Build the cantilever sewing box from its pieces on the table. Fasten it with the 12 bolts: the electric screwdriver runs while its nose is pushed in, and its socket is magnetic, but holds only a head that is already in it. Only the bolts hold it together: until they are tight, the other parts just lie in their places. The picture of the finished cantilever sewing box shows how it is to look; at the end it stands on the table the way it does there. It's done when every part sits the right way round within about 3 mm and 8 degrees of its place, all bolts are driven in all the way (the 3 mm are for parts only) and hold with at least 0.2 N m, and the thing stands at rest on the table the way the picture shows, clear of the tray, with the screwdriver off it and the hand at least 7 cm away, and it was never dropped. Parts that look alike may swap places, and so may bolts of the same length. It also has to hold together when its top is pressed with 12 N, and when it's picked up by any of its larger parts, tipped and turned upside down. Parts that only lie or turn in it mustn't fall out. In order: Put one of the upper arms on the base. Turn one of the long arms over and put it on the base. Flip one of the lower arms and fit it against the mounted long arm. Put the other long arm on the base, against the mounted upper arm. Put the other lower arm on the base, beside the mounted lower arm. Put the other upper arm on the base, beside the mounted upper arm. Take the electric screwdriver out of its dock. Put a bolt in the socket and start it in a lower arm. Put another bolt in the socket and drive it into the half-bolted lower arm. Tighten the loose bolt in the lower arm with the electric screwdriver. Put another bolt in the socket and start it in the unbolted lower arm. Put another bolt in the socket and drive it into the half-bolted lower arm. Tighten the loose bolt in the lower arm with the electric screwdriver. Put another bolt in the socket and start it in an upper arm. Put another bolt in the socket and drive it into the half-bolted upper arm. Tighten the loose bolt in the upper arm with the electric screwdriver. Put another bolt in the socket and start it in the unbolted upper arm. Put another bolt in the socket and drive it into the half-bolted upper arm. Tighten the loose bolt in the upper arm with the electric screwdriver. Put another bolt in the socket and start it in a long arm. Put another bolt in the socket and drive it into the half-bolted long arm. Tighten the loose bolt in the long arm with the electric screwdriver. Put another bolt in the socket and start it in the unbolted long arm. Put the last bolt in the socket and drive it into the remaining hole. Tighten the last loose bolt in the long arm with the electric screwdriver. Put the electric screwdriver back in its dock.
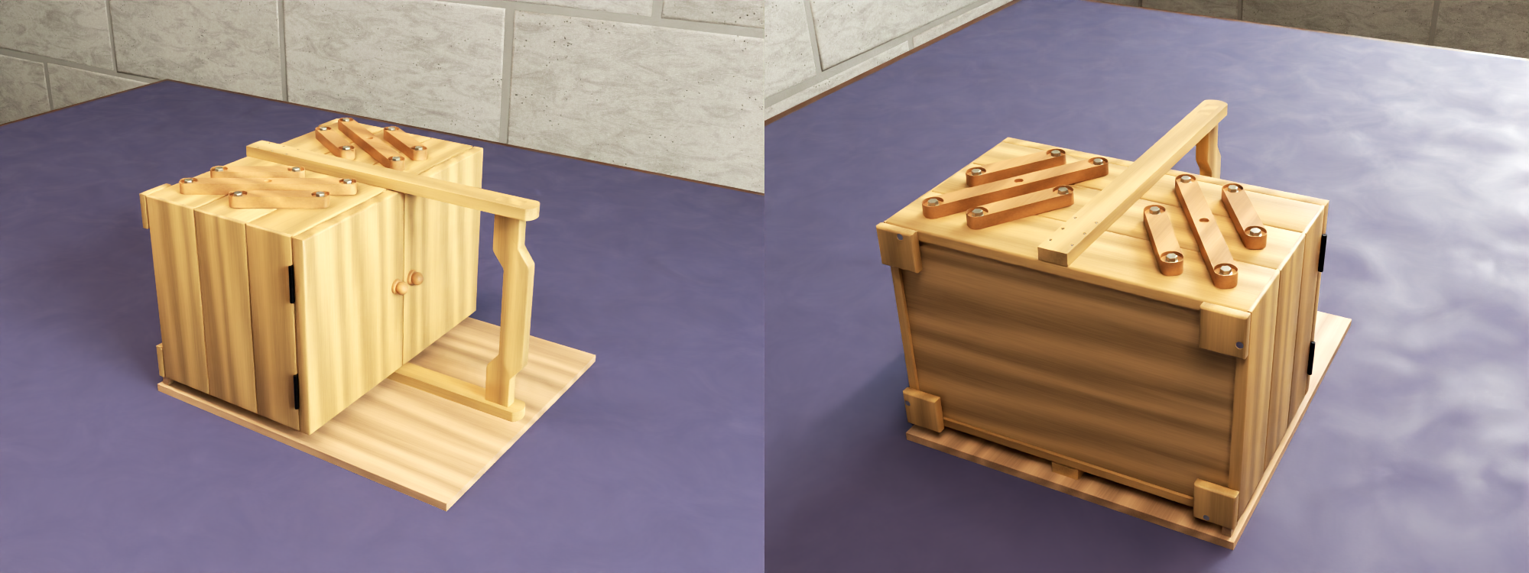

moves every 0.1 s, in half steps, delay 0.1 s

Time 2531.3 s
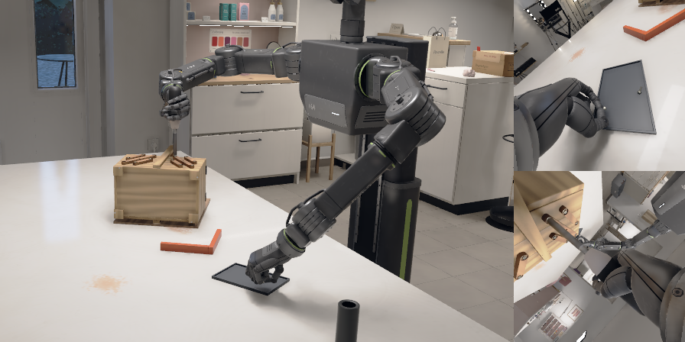C515 R440587698460518410591516463000t514539602i517547604m505528597r489539603l476540591e479558805 L508656582501598522600500499000t516466590i517455591m505462553r492464547l482465543e582561583

hold
hold
hold
hold
hold
hold
hold
hold
hold
hold
hold
hold
hold
hold
hold
hold
hold
hold
hold
hold
hold
hold
hold
hold
hold
hold
hold
hold
hold
hold
hold
Rm500500501
hold
Rt499511496
hold
Ri499491497m500500499
hold
hold
Rm500500501
Rt498511496
hold
hold
hold
Rm500499499
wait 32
Lt500495497
hold
hold
hold
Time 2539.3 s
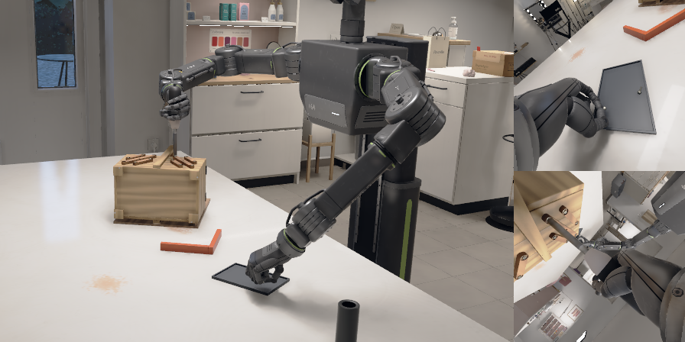C515 R440587698460518410591516463000t513538602i518547604m505528597r489539603l476540592e479558805 L508656582501598522600500499000t516466590i517455591m505462553r492464547l482465543e582561583

hold
hold
hold
hold
hold
hold
hold
hold
hold
hold
hold
Rl500499500
hold
hold
hold
Rl501498499
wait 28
Rl501499500
hold
hold
hold
hold
hold
hold
hold
hold
hold
Rt497512495
hold
hold
Rt498511496
hold
hold
hold
hold
hold
hold
Rl502498499
hold
hold
hold
hold
hold
hold
hold
hold
Rl501499500
hold
hold
hold
hold
hold
hold
hold
Ri500491497
hold
hold
hold
hold
hold
hold
hold
hold
Rl502498499
hold
hold
hold
hold
hold
hold
hold
hold
Rm500501500
Rl501499499
hold
hold
Rm500499500
hold
hold
Ri499490496l499500500
hold
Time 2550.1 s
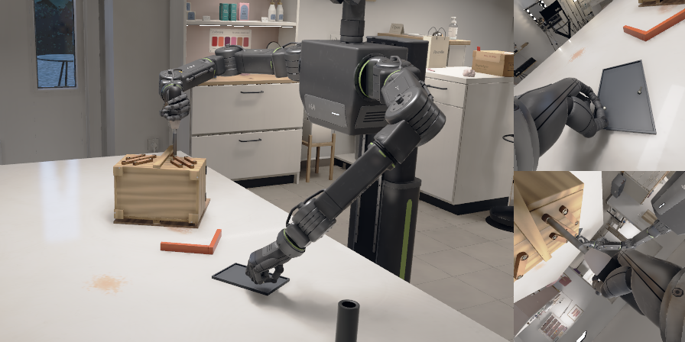C515 R440587698460518410591516463000t513539602i517547604m505528597r489539603l476540591e479558805 L508656582501598522600500499000t516466590i517455591m505462553r492464547l482465543e582561583

hold
Ri500492497
hold
hold
Ri500491497l501499500
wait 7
Lt501496498
hold
hold
hold
hold
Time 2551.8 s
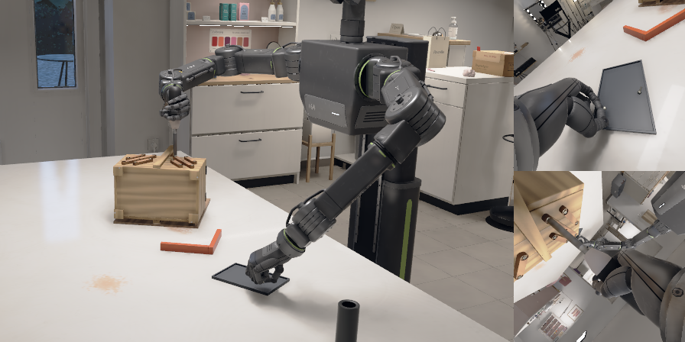C515 R440587698460518410591516463000t513539602i517547604m505528597r489539603l476540591e479558805 L508656582501598522600500499000t516466590i517455591m505462553r492464547l482465543e582561583

hold
hold
hold
hold
hold
hold
hold
hold
hold
hold
hold
hold
hold
hold
hold
hold
hold
hold
hold
hold
hold
hold
hold
hold
hold
hold
hold
hold
hold
hold
hold
hold
hold
hold
hold
hold
hold
hold
hold
hold
hold
hold
hold
hold
hold
hold
hold
Lt500495497
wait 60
L501498501500498500500
L501498501500494500500
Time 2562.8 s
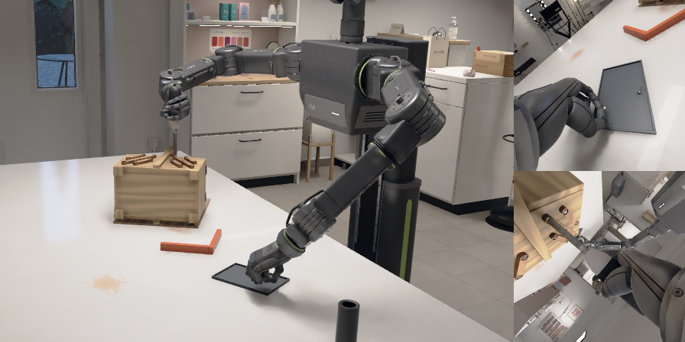C515 R440587698460518410591516463000t513539602i517547604m505528597r489539603l476540591e479558805 L508656582501598522600500499000t516466590i517455591m505462553r492464547l482465543e582561583

L501498501500490500500
L503498500500482500500
L503498500500474500500
L503498500500468500500
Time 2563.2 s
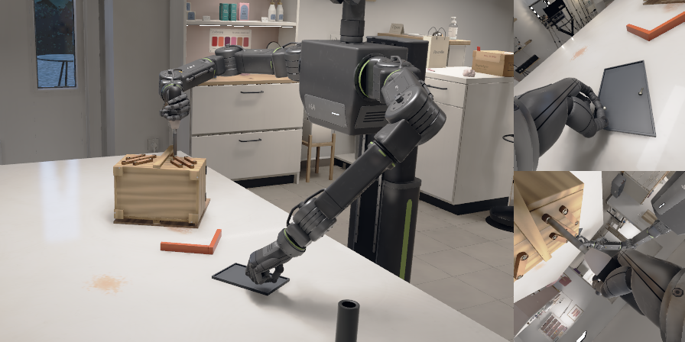C515 R440587698460518410591516463000t513539602i517547604m505528597r489539603l476540591e479558805 L508656582499598522600499506000t516466590i517455591m505462553r492464547l482465543e582559583

L503498503500464500500
L504498502500466500500
L503498500499470501500
L503498500500478500500
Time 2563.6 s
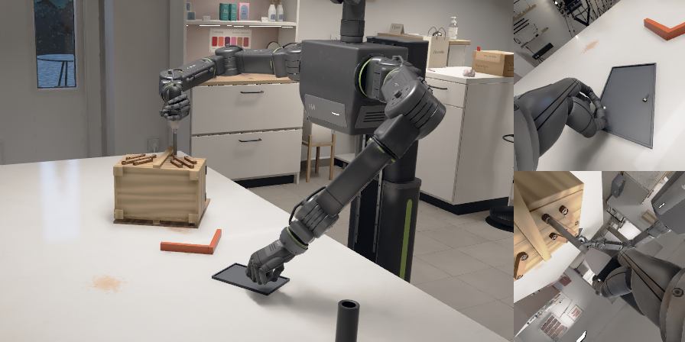C515 R440587698460518410591516463000t513539602i517547604m505528597r489539603l476540591e479558805 L508656582495598521597499525000t516466590i517455591m505462553r492464547l482465543e581556583

L501500501500486500500
L501500501500492500500
hold
hold
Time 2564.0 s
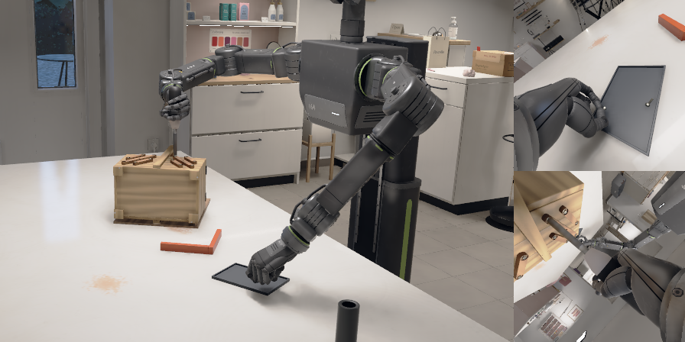C515 R440587698460518410591516463000t513539602i517547604m505528597r489539603l476540591e479558805 L508656582493598521594499533000t516466590i517455591m505462553r492464547l482465543e580555583

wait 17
L501496501
R503494500 L500494506
R503492500 L498488513
R503488500 L497482523
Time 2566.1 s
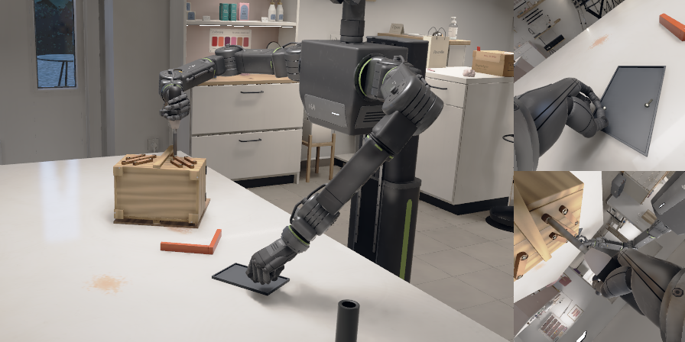C515 R440586698460518410591516463000t513539602i517547604m505528597r489539603l476540591e479558805 L508655583493598521594500533000t516466590i517455591m505462553r492464547l482465543e580555583

R504486499500502497500 L495476535
R510484493500504494500 L493470545
R517484486499508490500 L491464555
R525486479496512484500 L490458562
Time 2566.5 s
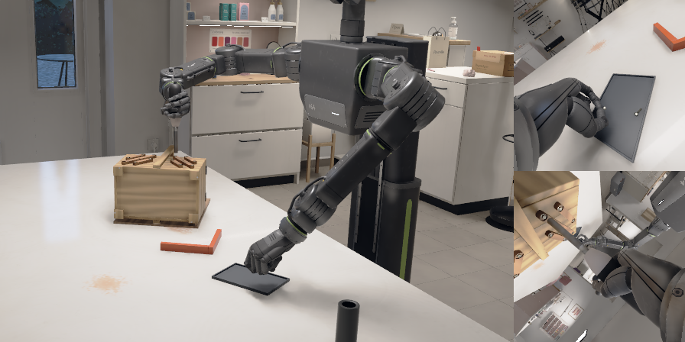C515 R440584697459519411591514461000t513539602i517547604m505528597r489539603l476540591e479557805 L506651589493598521594500534000t516466590i517455591m505462553r492464547l482465543e581552583

R532490473495518480500 L488454569e508488500
R541498462492522474500 L487450570e510492499
R548504455491526470500 L487450570e510498499
R552506451490528466500 L487452568
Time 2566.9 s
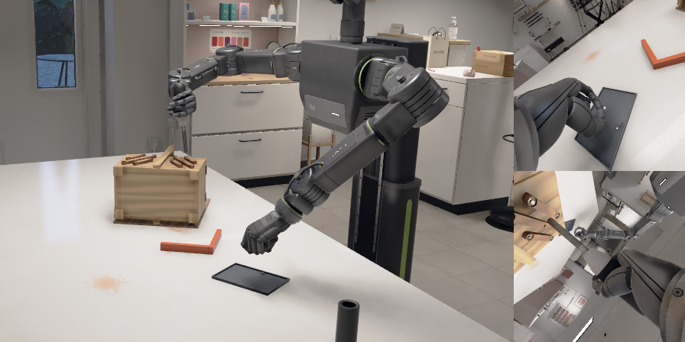C515 R446584691451521415587500450000t513539602i517547604m505528597r489539603l476540591e479558805 L504643601493598520594500534000t516466590i517455591m505462553r492464547l482465543e583550582

R555508448488530464500 L490460562e503506500
R555510445490530463500 L490464553e503510500
R555510445490530463500 L493472542
R557510444490530463500 L495478530e503510500
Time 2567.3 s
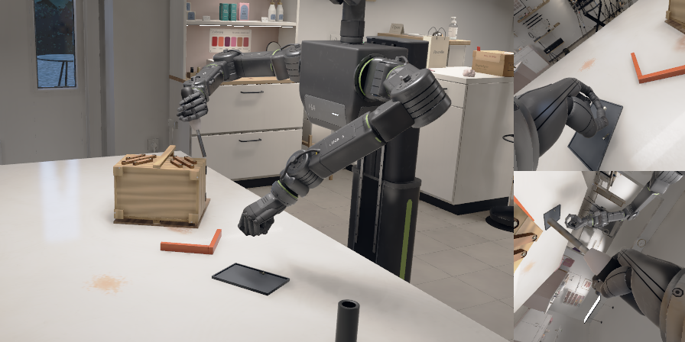C515 R453586682442527423575480437000t513539602i517547604m505528597r489539603l476540591e477564802 L502637610493598520594499534000t516466590i517455591m505462553r492464547l482465543e584551582

R557512446490532463500e501602460 L497486520500500500500
R555514451490532463500i499492497 L500492511e500508500
R552518453490532463500e520618445
R548526457490532463500 Le503508500
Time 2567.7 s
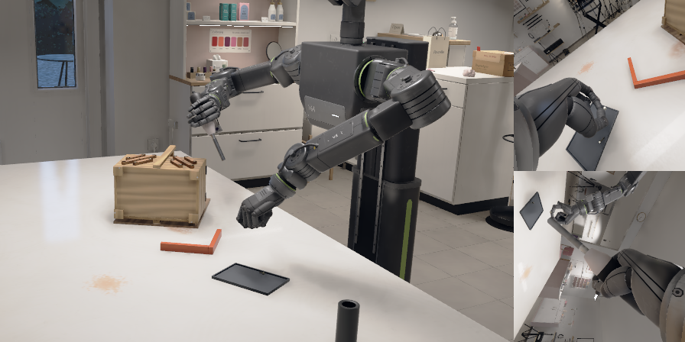C515 R462589674436536432557463427000t513539602i516547604m505528597r489539603l476540591e477581795 L501636612493598520594499534000t516466590i517455591m505462553r492464547l482465543e584552582

R542530460488534461500i500492498m500499499e539618436
R538540464488534461500
R532546467488534461500
R531556471490532463500l500499500
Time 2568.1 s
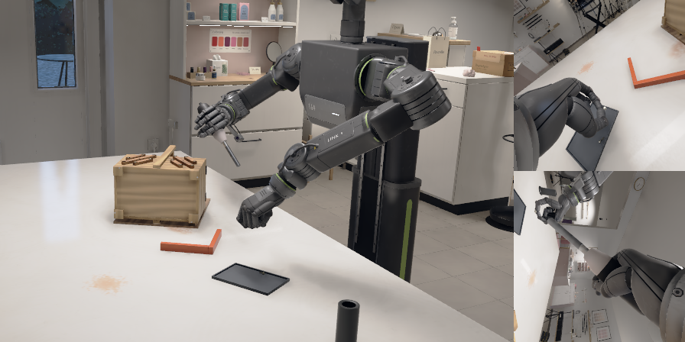C515 R468595668433546441534448422000t513539602i516548605m504528597r489539603l476540591e484600785 L501636612493598520594499534000t516466590i517455591m505462553r492464547l482465543e584552582

R528560474490532463500
R526562475490532463500
R526564475490532463500
R528564477490532463500
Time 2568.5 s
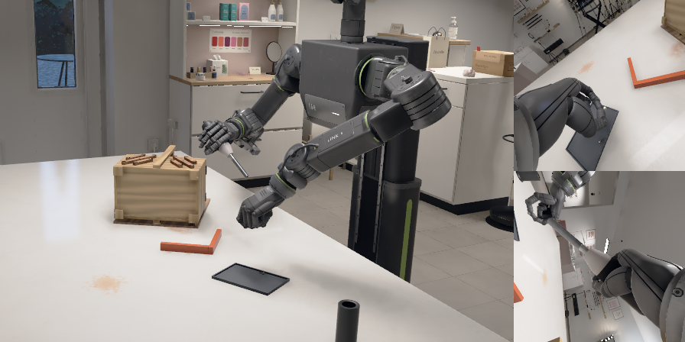C515 R472606663435556450508439421000t513539602i516548605m504528597r489539603l476541591e498616776 L501636612493598520594499534000t516466590i517455591m505462553r492464547l482465543e584552582

R528564477490532463500
R525564477490532463500l501498499
R525564477490532463500e601544443
R523564478490532463500
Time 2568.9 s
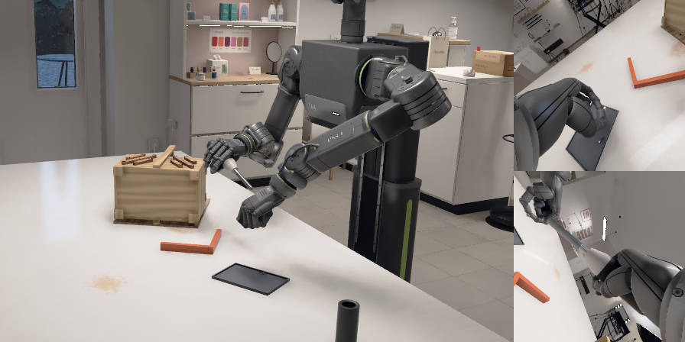C515 R476617659439567457481435426000t513539602i516548605m504528597r489539603l476540591e515625766 L501636612493598520594499534000t516466590i517455591m505462553r492464547l482465543e584552582

R523564478490532463500l501499500e586526446
R523562478490532463500i500491497e564516451
R523562478490532463500e539510454
R522562477488532464500e525506457
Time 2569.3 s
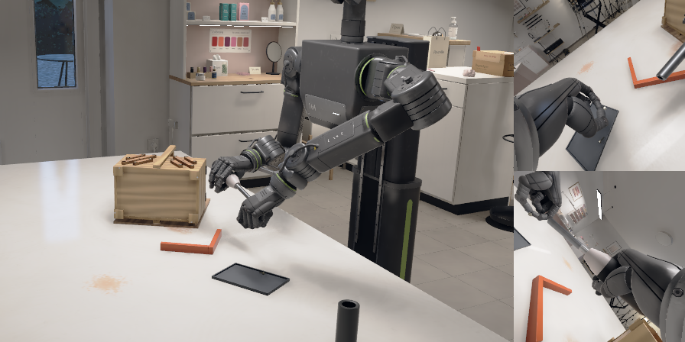C515 R480628655447577463455438436000t513539602i516548605m504528597r489539603l476540591e526629758 L501636612493598521594499534000t516466590i517455591m505462553r492464547l482465543e583552582

R523560475490530466500e517504457
R522554474491528467500e515502455
R522546471492524471500
R521536469494520476500
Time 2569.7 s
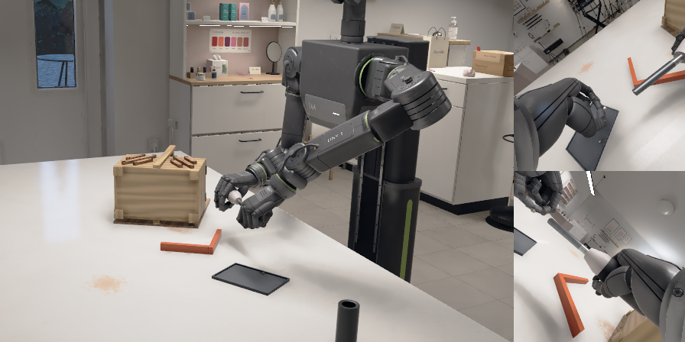C515 R483638651456584467434445448000t513539602i516548605m504528597r489539603l476540591e530629751 L501636612493598520594499534000t516466590i517455591m505462553r492464547l482465543e583552582

R518528469495514483500
R515516472497510489500
R512508478
R509502483499502496500
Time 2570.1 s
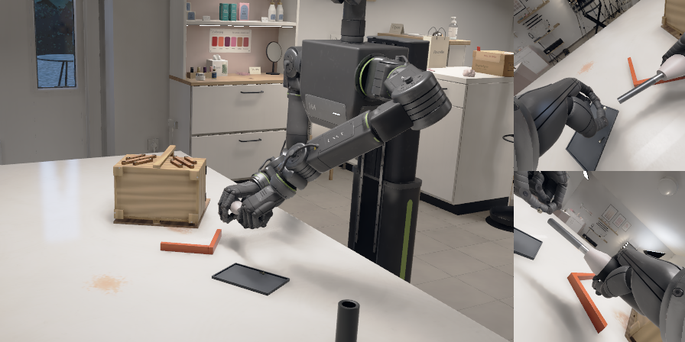C515 R486643646461586468427450454000t513539602i516548605m504528597r489539603l476540591e534629744 L501636612493598521594499534000t516466590i517455591m505462553r492464547l482465543e583552582

R506498489
hold
R503496500
hold
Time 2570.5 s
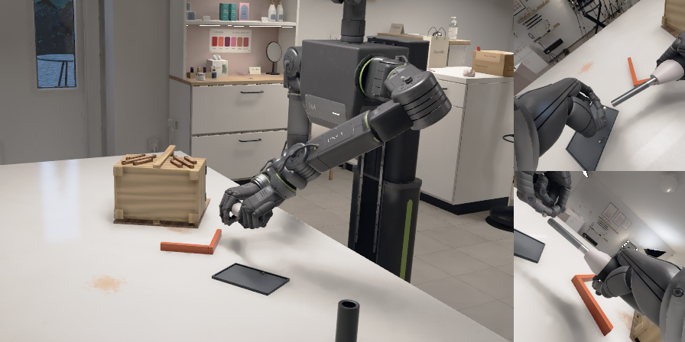C515 R487643644462586467426450455000t513539602i516548605m504528597r489539603l476540591e534629743 L501636612493598521594499534000t516466590i517455591m505462553r492464547l482465543e583552582

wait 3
Lt501491495i501509494m500500501r500500501l500500501
Lt502485490i502514490
Lt503484489i503515489
Lt503483489r500500499
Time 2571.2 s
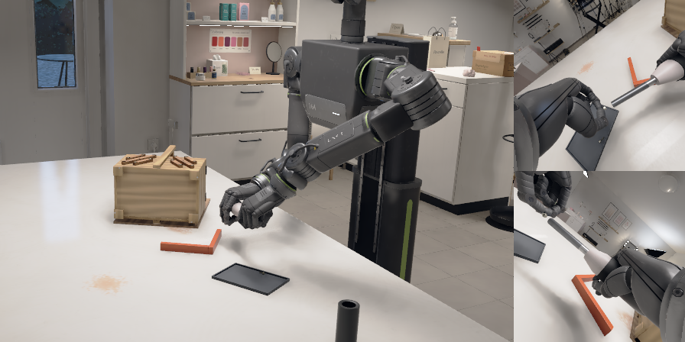C515 R487643644462586467426450455000t513539602i516548605m504528597r489539603l476540591e534629743 L501636612493598521594499534000t516466590i516455591m505462553r492464548l482465543e583552582

Ri501491497 Lm500500499l500500499
Rt497512495
hold
hold
hold
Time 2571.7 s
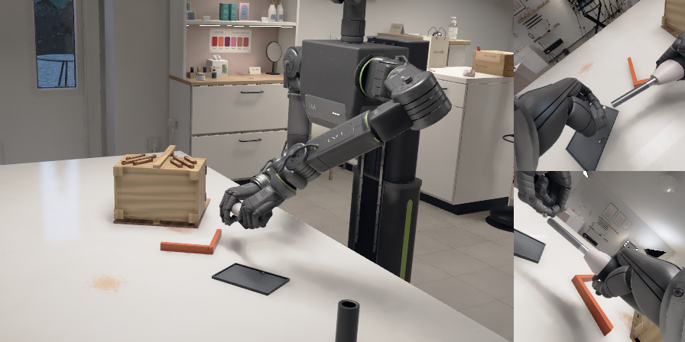C515 R487643644462586467426450455000t513539602i517547604m504528597r489539603l476540591e534629743 L501636612493598521594499534000t516465590i516455591m505462552r492464547l481465543e583552582

Ri499491496
hold
Ri500491497
Rt498511496i500492498 Lt502484488
hold
Ri500491497
hold
Rm500500501
hold
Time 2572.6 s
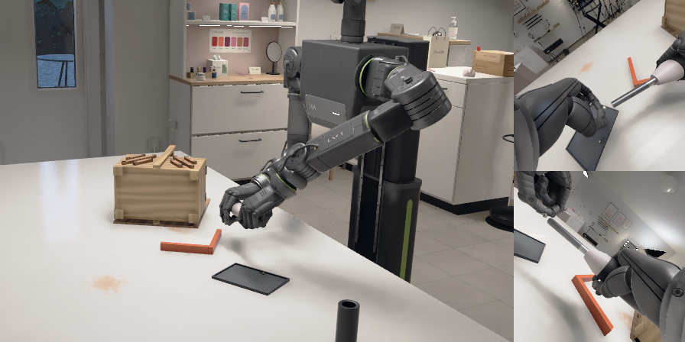C515 R487643644462586467426450455000t513539602i517547604m504528597r489539603l477539591e534629743 L501636612493598521594499534000t516465590i516455591m505462552r492464547l481465543e583552582

hold
Rm500499499l502498499
hold
hold
hold
Rl501499500
hold
hold
hold
hold
hold
hold
Li504516488
hold
Rl502498499
hold
hold
hold
hold
Rt498512495
hold
hold
hold
Lt501484488
hold
hold
Rt498511496
hold
hold
Rl501499500
hold
hold
hold
Rl502499499
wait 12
Rl500499500
hold
hold
hold
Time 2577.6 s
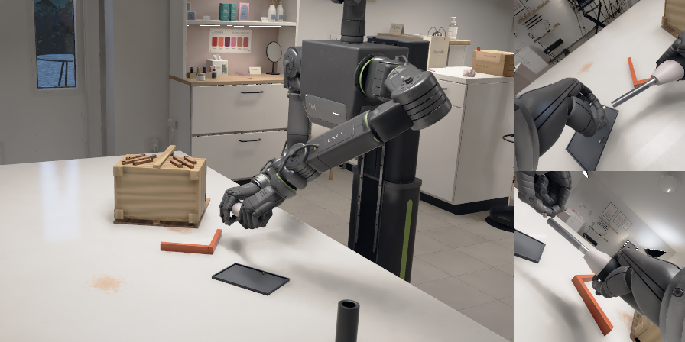C515 R487643644462586467426450455000t513538602i517547604m504528597r489539603l477540591e534629743 L501636612493598521594499534000t516465590i516455591m505462552r492464547l481465543e583552582

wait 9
Rl502499499
hold
hold
hold
Lt500484489
hold
Rl500500501
hold
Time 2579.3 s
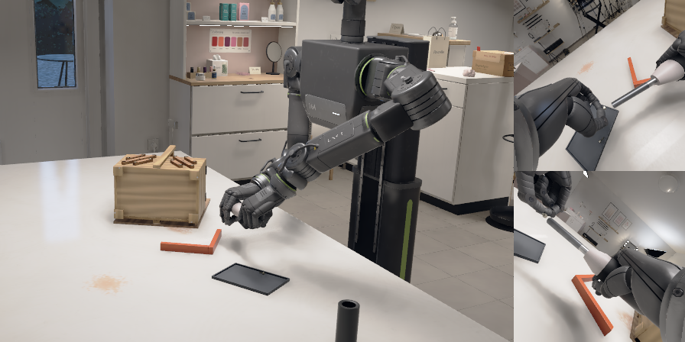C515 R487643644462586467426450455000t513538602i517547604m504528597r489539603l476541592e534629743 L501636612493598521594499534000t516465590i516455591m505462552r492464547l481465543e583552582

Rl500499500
Rl501498499
Li504516487
R502496496e489500494
R502494490e479500490
R500496489
R502496490e476498492
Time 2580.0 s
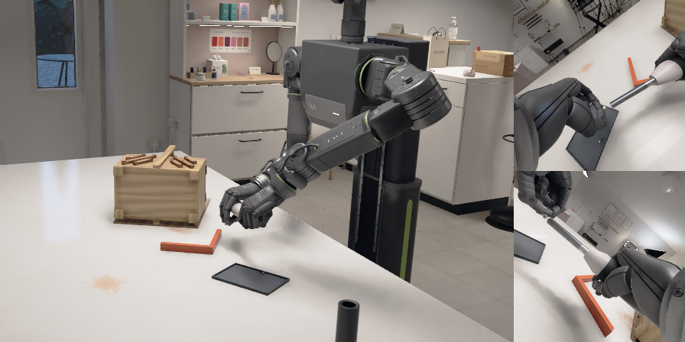C515 R487643643462586467426450455000t513538602i517547604m504528597r489539603l476540591e532629742 L501636612493598521594499534000t516465590i516455591m505462552r492464547l481465543e583552582

hold
hold
hold
hold
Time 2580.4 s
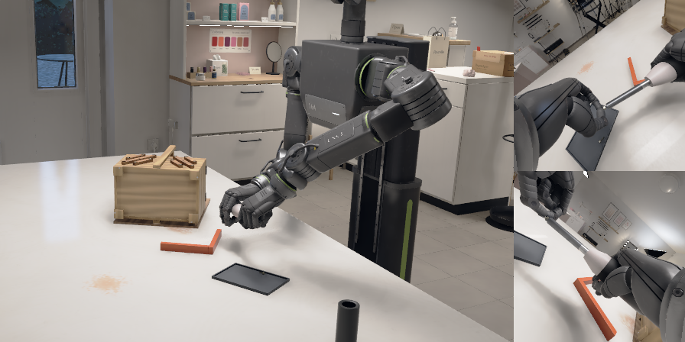C515 R487643642462586467426450455000t513538602i517547604m504528597r489539603l476540591e530628741 L501636612493598521594499534000t516465590i516455591m505462552r492464547l481465543e583552582

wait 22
Rl502499500
hold
hold
Rm501500500l501498499
hold
Ri499491497
Rm500498498
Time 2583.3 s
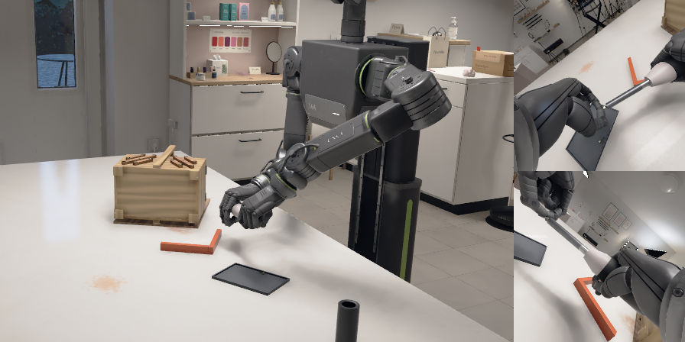C515 R487643642462586467426450455000t513539602i516547604m505528597r489539603l476539591e530628741 L501636612493598521594499534000t516465590i516455591m505462552r492464547l481465543e583552582

hold
R501496501
R503496500m500499500
R503496497
R504498496
R504498496e493498493
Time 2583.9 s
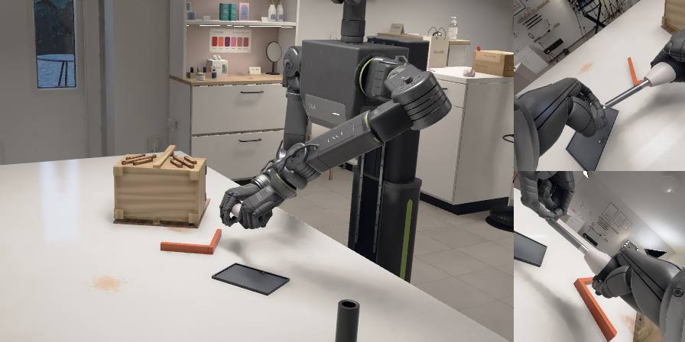C515 R487642641462586467426450455000t513538602i516547604m505528598r489539603l476539591e530628741 L501636612493598521594499534000t516465590i516455591m505462552r492464547l481465543e583552582

R506498495m500499499e486498494
R506496495e480498494
R504496493l501500500
Re482498492
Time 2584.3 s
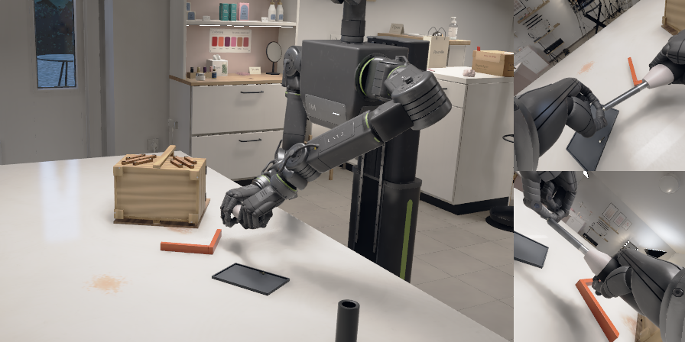C515 R487643640462586467426450455000t513538602i516547604m505528597r489539603l476539591e528628740 L501636612493598520594499534000t514465590i516455592m505462552r492464547l481465543e584552582

R504496496
R504496496i501492497
hold
hold
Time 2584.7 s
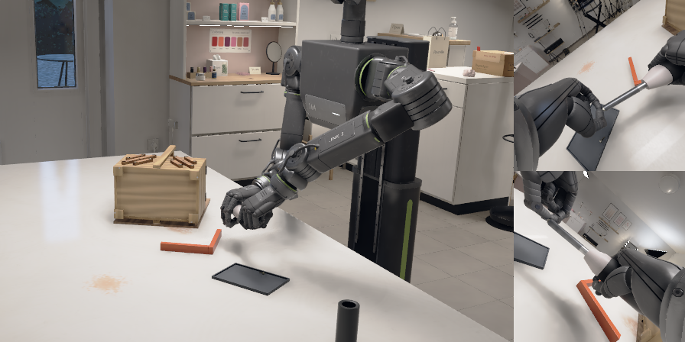C515 R488643639462586467426450455000t513538602i516547604m505528597r489539603l476540591e526628740 L501636611493598520594499534000t514465590i516455592m505462552r492464547l481465543e584552582

R503496500i500492497
R503496503
R501496504
hold
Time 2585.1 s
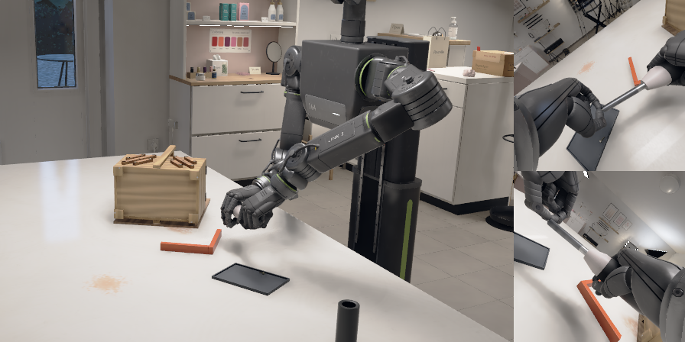C515 R488643639462586467426450455000t513538602i517547604m505528597r489539603l476540591e526628740 L501636611493598521594499534000t513465590i516455592m505462552r492464547l481465543e584552582

hold
hold
R501496501
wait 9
Rm500499499 Lt504485489
hold
hold
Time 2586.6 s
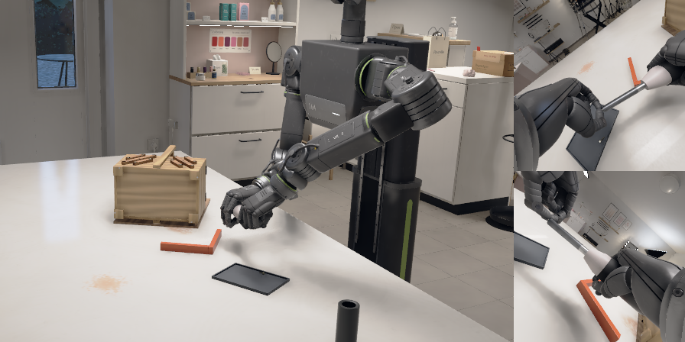C515 R487643640462586467426450455000t513538602i517547604m505528597r489539603l476540591e526628740 L501636612493598521594499534000t514465590i516455592m505462552r492464547l481465543e584552582

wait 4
Rl502499499
hold
hold
Ri500492498
hold
Rl500501500
Ri500491496
hold
Rt499512495i500491497
Ri499492498
hold
hold
Rl499500500
hold
hold
Rt498511496 Lt505484489
hold
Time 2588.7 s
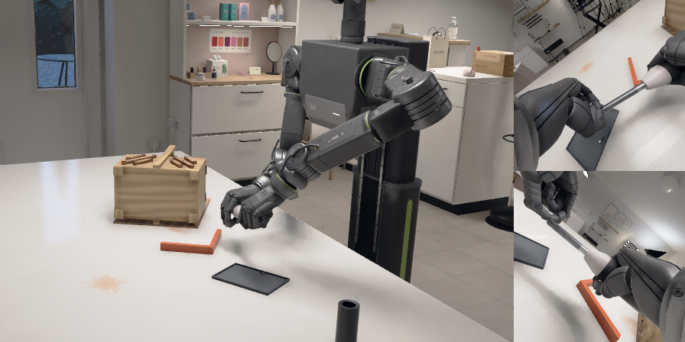C515 R487643639462586467426450455000t513539602i516548605m505528597r489539603l476541591e526628740 L501636612493598521594499534000t514465590i516455592m505462552r492464547l481465543e584552582

hold
hold
hold
hold
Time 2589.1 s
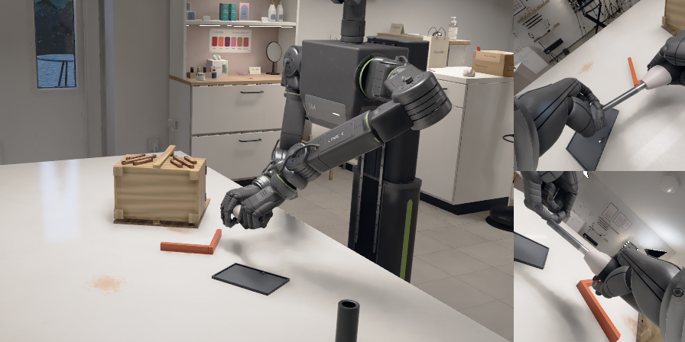C515 R487643639462586467426450455000t513539602i516548605m505528597r489539603l476542591e526628740 L501636612493598521594499534000t514465590i516455591m505462552r492464547l481465543e584552582

hold
hold
hold
hold
hold
hold
hold
hold
Rl501500500
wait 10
Rl499500501 Lt505484490
hold
hold
Ri501490496l501498499
hold
Rl502498499
Lt505485490i504515487
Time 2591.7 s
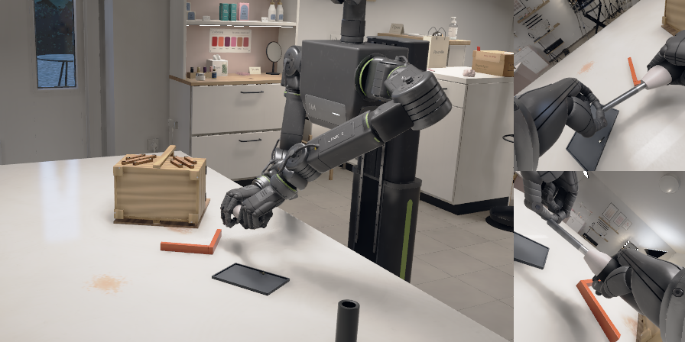C515 R487643640462586467426450455000t513538602i517547604m505528597r489539603l476541591e526628740 L501636612493598521594499534000t514465590i516455591m505462552r492464547l481465543e584552582

Lt502492496i502508495
Rl501500500 Lt500501500i500500501
Li500499500
Rt498512495 Lt500502500i500498500
Lt500503500i499497500
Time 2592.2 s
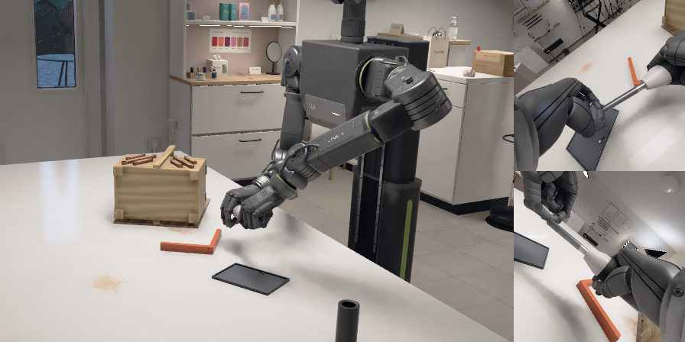C515 R487643640462586467426450455000t513538602i517547604m505528597r489539603l476541591e526628740 L501636612493598521594499534000t514466590i516455592m505462552r492464547l481465543e584552582

Lt500504500i499496500
Lt500505500i499496500
Lt501504500
Rm500498498 Li500499500m500500501r500500501l500500501
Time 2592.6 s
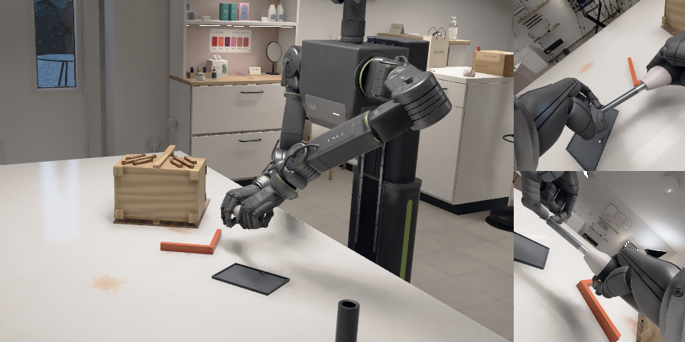C515 R488643639462586467426450455000t513539602i517547604m505528597r489539603l476541591e526628740 L501636612493598521594499534002t514471590i515450592m505462552r492464547l481465543e583552582

Lm500501504r500501503l500501503
Lm500502506l500501502
Rm500499499 Lm500501506r500503503l501502504
Lm500500505r500501505l501501503
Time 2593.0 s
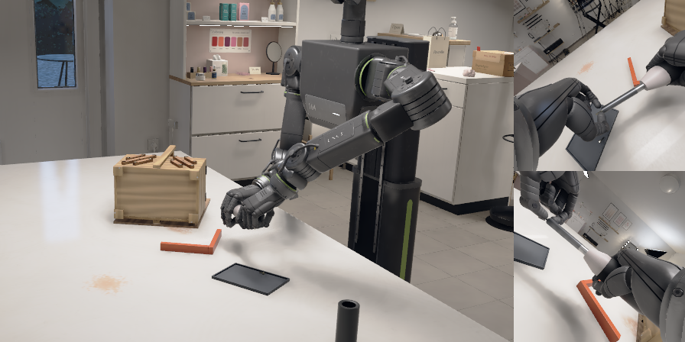C515 R488643639462586467426450455000t513539602i517547604m505528597r489539603l476541591e526628740 L501636612493598521594499534003t514473590i515449592m505464557r492465550l481466545e583552582

Lm500500502l500500503
Lm500500502l500500502
Lm500500502r500500502
Ll501501502
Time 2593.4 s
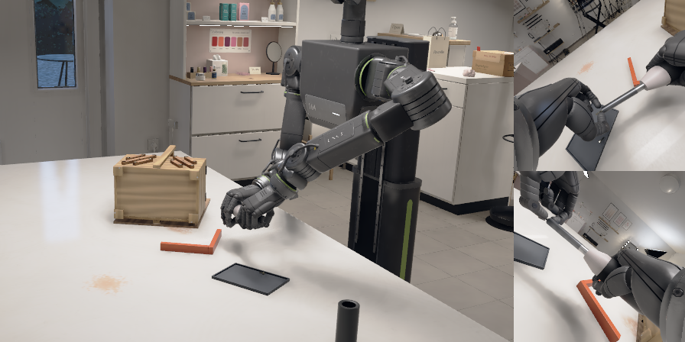C515 R488643639462586467426450455000t513539602i517547604m504528597r489539603l476541591e526628740 L501636612493598521594499534003t514473590i515449592m505464562r492466555l482467550e583552582

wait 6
Rl500499500
Rm500499500
Rt499511496
hold
Ri499492497
Rt498512495
hold
Ri500492498
hold
hold
Ri501491497
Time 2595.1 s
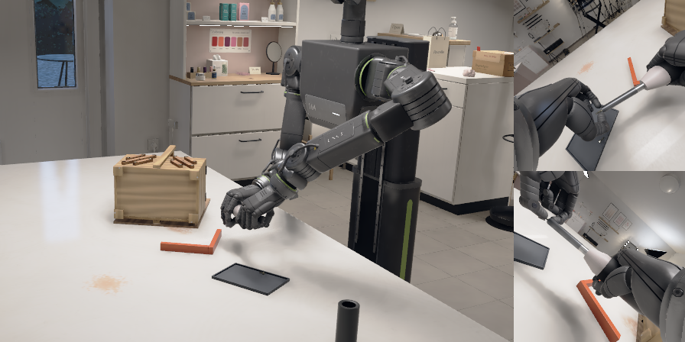C515 R488643639462586467426450455000t513539602i517548605m504528597r489539603l476541591e526628740 L501636612493598521594499534003t514473590i515449592m505464562r492466555l482468550e583552582

Rt498511496
Ri500490496l501499500
L501496501
R500496506 L503492500e510506499
R500496508i500492497l502498499 L504488496
R498498513 L507488487497498500500
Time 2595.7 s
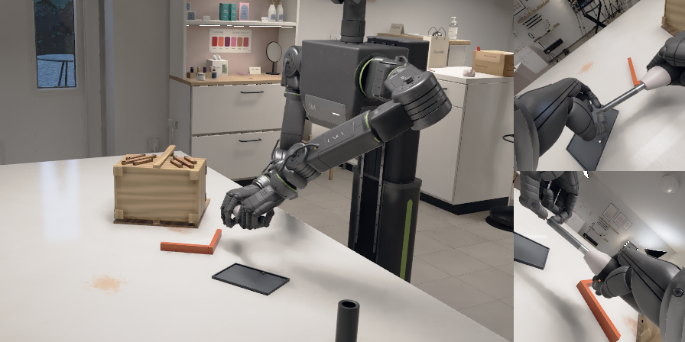C515 R487642640462586467426450455000t513538602i517547604m504528597r489539603l476541592e526628740 L501635612493598520594499534003t514473590i515449592m505464562r492466555l482468550e585553582

R497496514 L512498481494492497500e520510501
R495496518l501499500e497498514 L516514474490486495500
R494496520 L522538468485482493500e511534500
R494492522500498503500e492492521 L528560463480478491500
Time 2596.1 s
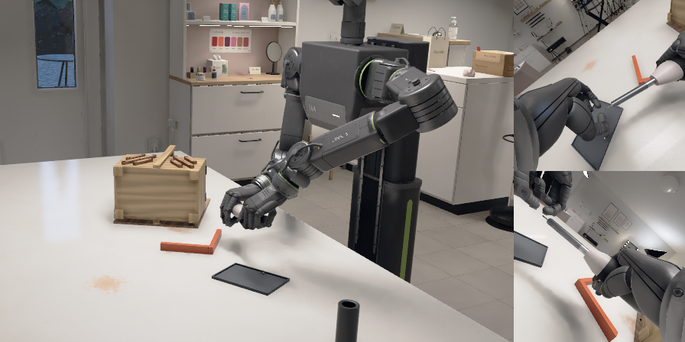C515 R487642642462586467426450455000t513538602i517547604m504528597r489539603l476541591e526629742 L503636608494598517592499538003t514473590i515449592m505464562r492466555l482468550e587554582

R491488525503496506500 L531576460478476491500e491546503
R487474527503490511500 L529574461478474491500
R481466529507484519500 L525566468480478491500
R475452532508478526500 L520550478486484494500
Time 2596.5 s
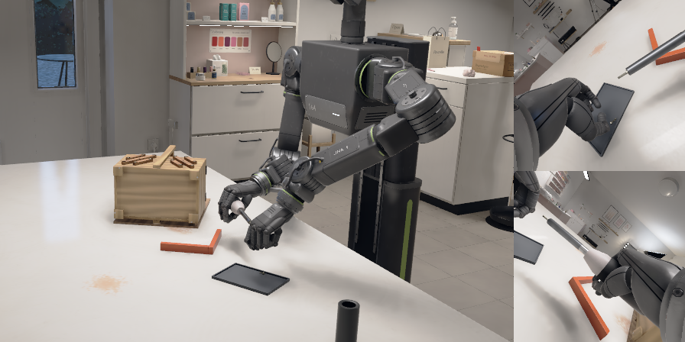C515 R485640645459585467430448452000t513538602i517547604m504528597r489539603l476541592e523629747 L508648601498600505586499550003t514473590i515449592m505464562r492466555l482468550e585561583

R471444533510472531500 L512532486490490495500
R467438534510470534500
R467436534510468534500
R465434536510468534500l501498499e415466559
